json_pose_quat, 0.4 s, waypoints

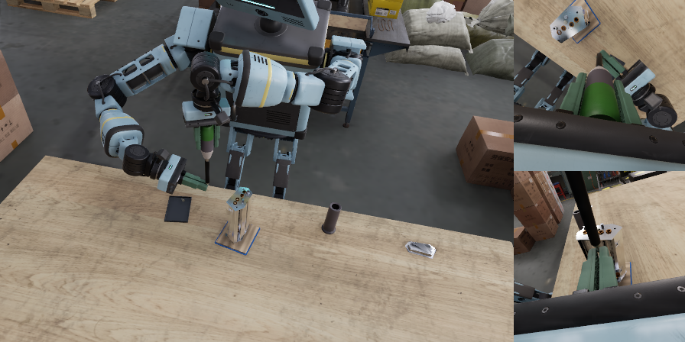R 469 -104 202, -1 97 -25, 100 0 -1, 3. L 469 -93 364, 0 0 -100, 47 -88 0, 36. Base. Camera 1243 134 1007, -73 -8 -67, -18 98 8
{"right": {"position": [0.469, -0.104, 0.202], "rotation": [0.436, -0.559, -0.558, -0.431], "gripper": 0.003}, "left": {"position": [0.469, -0.093, 0.364], "rotation": [0.001, -0.970, -0.241, 0.000], "gripper": 0.036}, "base": [0.000, 0.000, 0.000]}

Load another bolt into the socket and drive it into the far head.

{"right": {"position": [0.468, -0.104, 0.204], "rotation": [0.435, -0.559, -0.559, -0.431], "gripper": 0.000}, "left": {"rotation": [0.000, -0.994, -0.113, 0.001], "gripper": 0.027}}
